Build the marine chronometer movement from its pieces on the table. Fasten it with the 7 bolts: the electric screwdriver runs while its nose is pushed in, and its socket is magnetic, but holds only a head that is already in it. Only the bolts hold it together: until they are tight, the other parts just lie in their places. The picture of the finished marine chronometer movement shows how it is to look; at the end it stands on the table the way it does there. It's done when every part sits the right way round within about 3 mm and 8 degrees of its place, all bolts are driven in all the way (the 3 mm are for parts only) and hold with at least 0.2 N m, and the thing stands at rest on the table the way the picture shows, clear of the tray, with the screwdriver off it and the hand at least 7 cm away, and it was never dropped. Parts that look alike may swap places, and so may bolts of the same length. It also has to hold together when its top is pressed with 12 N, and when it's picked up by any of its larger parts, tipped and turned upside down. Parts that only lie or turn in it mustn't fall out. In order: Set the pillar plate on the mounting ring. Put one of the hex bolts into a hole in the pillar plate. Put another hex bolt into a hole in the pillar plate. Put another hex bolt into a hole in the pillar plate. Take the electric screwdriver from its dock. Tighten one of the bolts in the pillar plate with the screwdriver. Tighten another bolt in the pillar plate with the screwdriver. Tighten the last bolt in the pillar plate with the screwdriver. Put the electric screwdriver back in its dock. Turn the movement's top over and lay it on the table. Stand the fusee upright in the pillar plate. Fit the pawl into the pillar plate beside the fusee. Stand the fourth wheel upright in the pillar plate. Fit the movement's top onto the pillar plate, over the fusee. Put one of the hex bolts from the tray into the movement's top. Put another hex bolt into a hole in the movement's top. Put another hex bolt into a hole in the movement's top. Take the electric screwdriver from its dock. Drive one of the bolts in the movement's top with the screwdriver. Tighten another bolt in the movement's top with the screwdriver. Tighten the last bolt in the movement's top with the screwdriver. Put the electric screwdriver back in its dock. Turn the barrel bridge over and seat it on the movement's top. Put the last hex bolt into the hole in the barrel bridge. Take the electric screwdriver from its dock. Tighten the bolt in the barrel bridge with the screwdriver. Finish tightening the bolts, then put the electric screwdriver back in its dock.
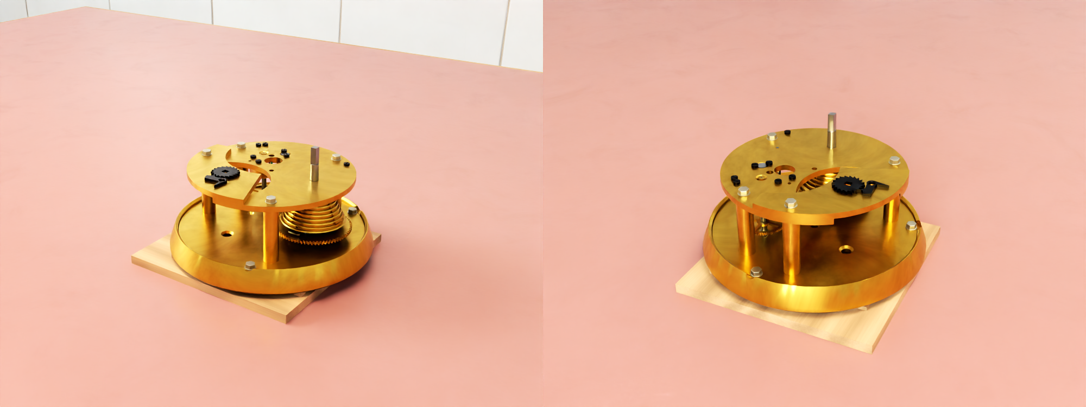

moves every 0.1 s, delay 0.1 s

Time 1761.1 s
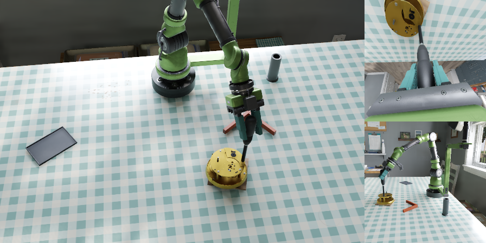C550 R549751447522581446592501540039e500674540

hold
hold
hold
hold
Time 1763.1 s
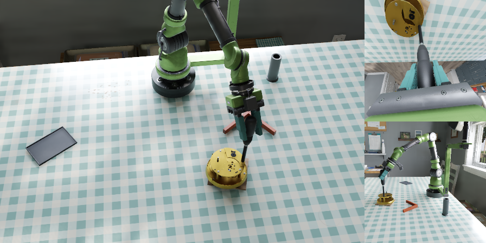C550 R549751447522582447592501539039e500674540

hold
hold
hold
hold
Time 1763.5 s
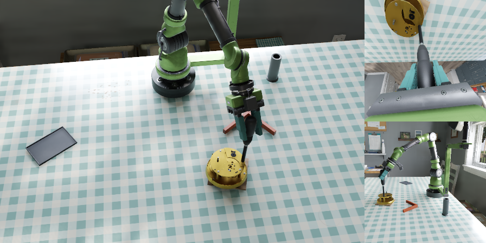C550 R549751447522582447592501539039e500674540

hold
hold
hold
hold
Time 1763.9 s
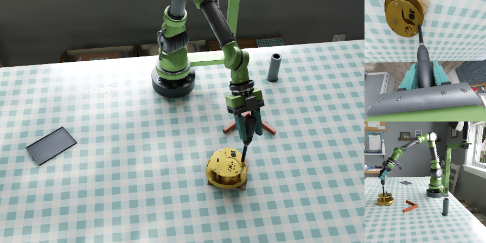C550 R549751447522582447592501539039e500674540

hold
hold
hold
R500502501
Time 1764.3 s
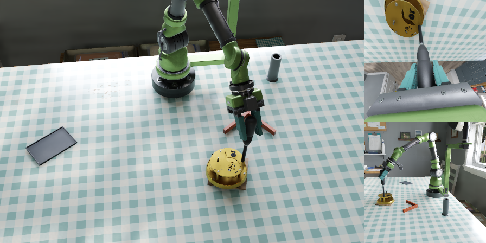C550 R549751447522582447592501539039e500674540

R500499501
R500495500
R500490499
R498488493
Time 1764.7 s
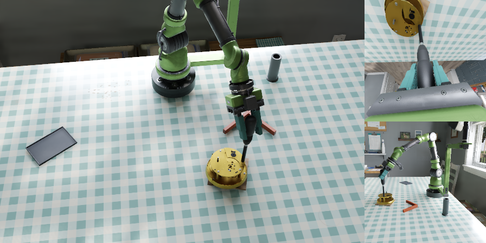C550 R549750447523581447592500539039e500674540

R495491487
R493497484
R494502484
R496506489
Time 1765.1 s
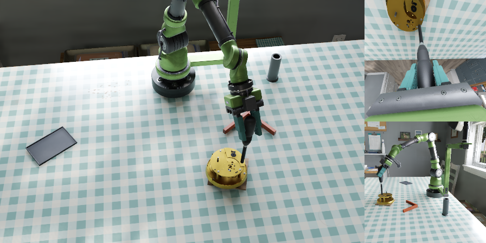C550 R548747443523582447592500539039e500675538

R499507496
R500506499
R500505500
R500504500
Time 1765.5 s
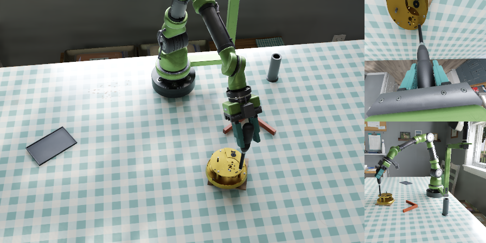C550 R547750440523582447592500539039e502676535

R500503500
R500503500
R499505500
R500506500
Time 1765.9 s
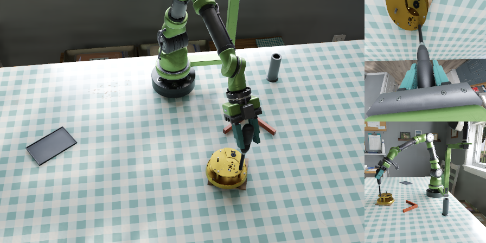C550 R547751440523582447592500539039e502676535

R500506500
R500506500
R500506501
hold
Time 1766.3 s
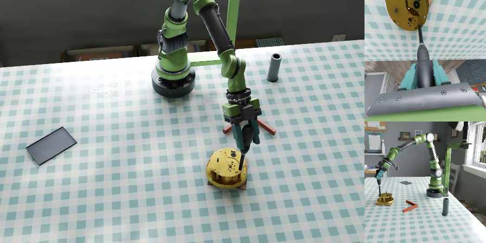C550 R547752439523582447592500540039e502676535

hold
hold
hold
hold
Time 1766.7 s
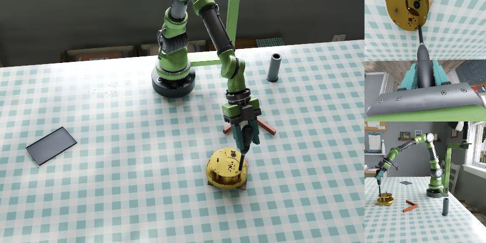C550 R547752440523581447592500540039e502676535

hold
hold
hold
hold
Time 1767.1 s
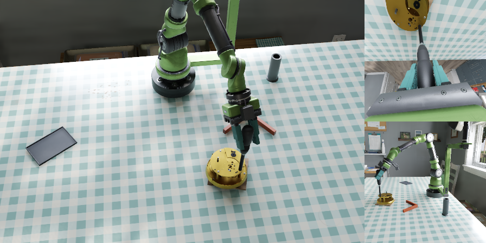C550 R547752440523582447592500540039e502676535

hold
hold
hold
hold
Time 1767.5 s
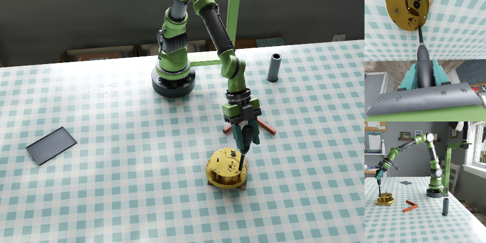C550 R547752440523582447592500540039e502676535

hold
hold
hold
hold
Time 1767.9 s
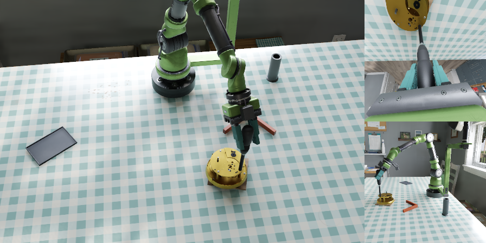C550 R547752440523582447592500540039e502676535

hold
hold
hold
hold
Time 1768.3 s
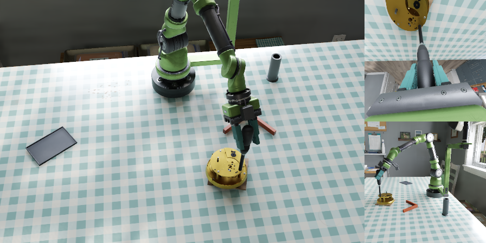C550 R547752440523582447592500540039e502676535

hold
hold
hold
hold
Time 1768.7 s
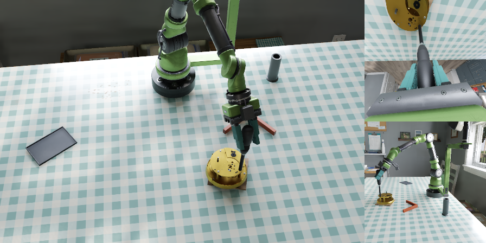C550 R547752440523582447592500540039e502676535

hold
hold
hold
hold
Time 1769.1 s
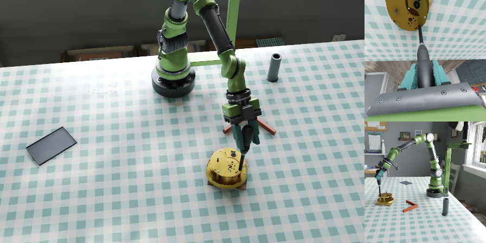C550 R547752440523582447592500540039e502676535

hold
hold
R500503500
R500500500
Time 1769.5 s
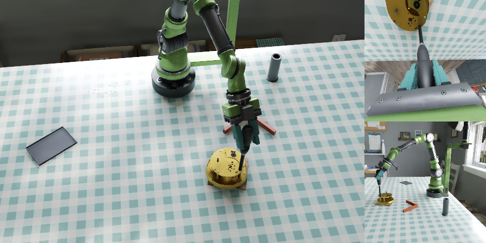C550 R547752440523582447592500540039e502676535

R500496500
R501492500
R502487503
R503486508
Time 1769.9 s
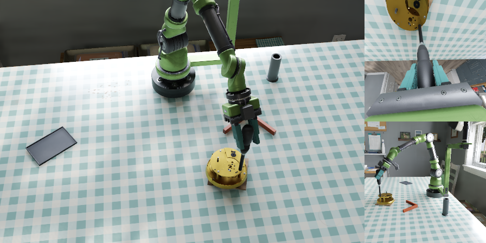C550 R547751439523582447592500539039e502676535

R503492512
R505498516
R505502515
R503505510
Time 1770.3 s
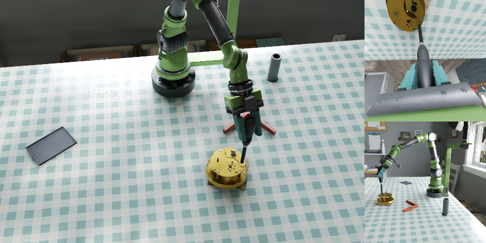C550 R549747445523582447592500539039e500674540

R501506505
R500506502
R500504500
R500502500
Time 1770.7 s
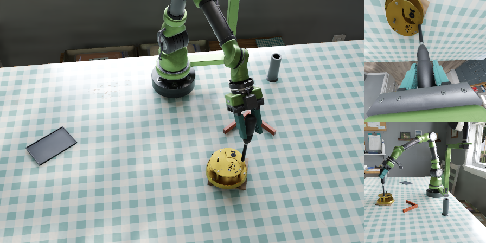C550 R549750447523582447592500539039e500674540

R500502500
R501503500
R501505501
R500505501
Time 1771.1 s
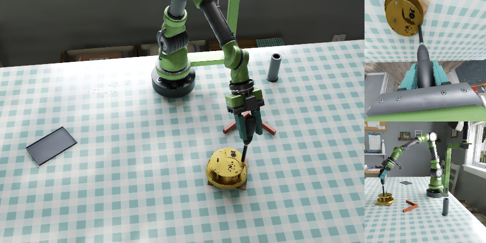C550 R549750447522582447592500539039e500674540

R500505501
R500506500
hold
hold
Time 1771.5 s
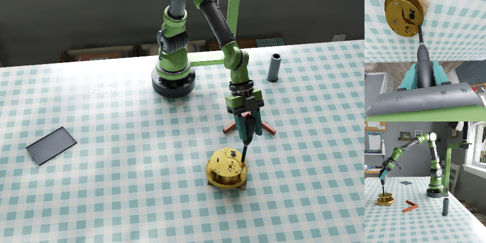C550 R549751447523582447592500540039e500674540

hold
hold
hold
hold
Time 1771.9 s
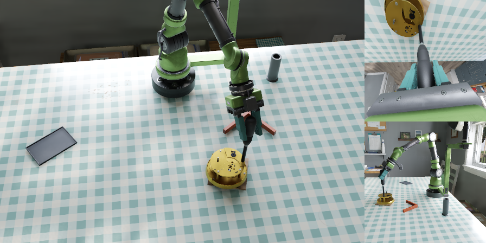C550 R549751447523582447592500540039e500674540

hold
hold
hold
hold
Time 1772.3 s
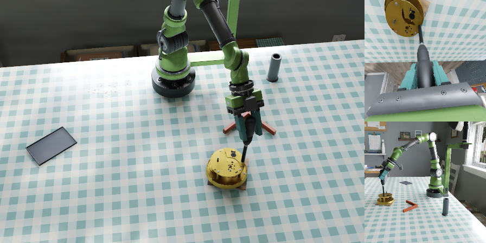C550 R549751447523582447592500540039e500674540

hold
hold
hold
hold
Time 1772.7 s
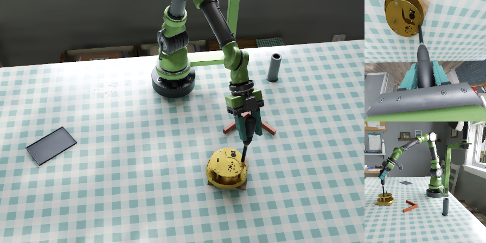C550 R549751447523582447592500540039e500674540

hold
hold
hold
hold
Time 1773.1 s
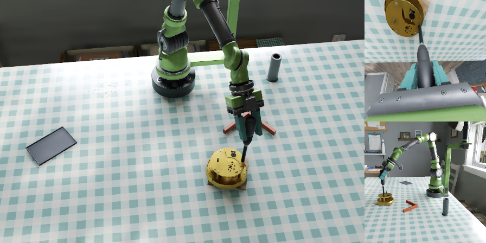C550 R549751447523582447592500540039e500674540

hold
hold
hold
hold
